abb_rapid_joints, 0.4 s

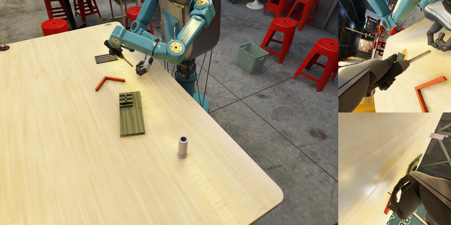R joints 48 2 -91 100 -21 -88 -1, 434 63 29, 76 -46 -47, 39 89 -24, 0, tips 18 39 106, 20 52 108, 7 45 63. L joints 73 29 -59 87 89 -66 -73, 568 57 159, 41 -16 -90, 34 94 -1, 0, tips 65 -96 79, 21 -37 80, 5 -34 71. Torso joints 255. Base. Camera 839 1181 833, -36 -61 -71, -87 50 1
T_ROB_R: MoveAbsJ [47.7,1.8,-91.3,100.0,-20.5,-88.3,-1.4], vmax, fine, tool0;
T_ROB_R: g_MoveTo 0.0;
T_ROB_R: Set_thumb [17.9,39.2,105.9];
T_ROB_R: Set_index [20.2,51.5,107.6];
T_ROB_R: Set_middle [6.6,45.0,63.0];
T_ROB_L: MoveAbsJ [73.0,29.2,-58.8,86.6,89.3,-66.4,-72.8], vmax, fine, tool0;
T_ROB_L: g_MoveTo 0.0;
T_ROB_L: Set_thumb [64.8,-96.1,79.1];
T_ROB_L: Set_index [21.1,-37.1,80.5];
T_ROB_L: Set_middle [5.2,-34.2,70.9];
Set_torso [254.9];
Set_base [0.0,0.0,0.0];

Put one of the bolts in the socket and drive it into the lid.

T_ROB_R: MoveAbsJ [47.7,0.9,-91.7,99.3,-20.5,-88.1,-2.1], vmax, fine, tool0;
T_ROB_R: Set_thumb [18.9,42.2,104.9];
T_ROB_R: Set_index [20.1,48.3,105.4];
T_ROB_R: Set_middle [6.5,45.0,62.9];
T_ROB_L: MoveAbsJ [72.0,30.4,-60.3,88.2,89.4,-65.0,-72.9], vmax, fine, tool0;
T_ROB_L: Set_thumb [64.7,-95.6,79.9];
T_ROB_L: Set_index [21.8,-37.0,73.3];
T_ROB_L: Set_middle [5.4,-37.0,63.3];
Set_base [0.1,0.0,0.0];
